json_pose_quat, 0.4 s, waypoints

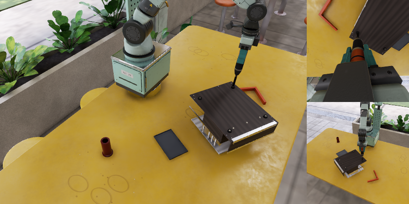R 468 113 309, -1 0 -100, 19 -98 0, 33. Camera 673 -879 911, -42 60 -68, 82 57 0
{"arm": {"position": [0.468, 0.113, 0.309], "rotation": [0.000, 0.996, 0.093, -0.005], "gripper": 0.033}}

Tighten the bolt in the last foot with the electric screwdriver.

{"arm": {"position": [0.468, 0.113, 0.310], "rotation": [0.000, 0.998, -0.062, -0.005], "gripper": 0.000}}
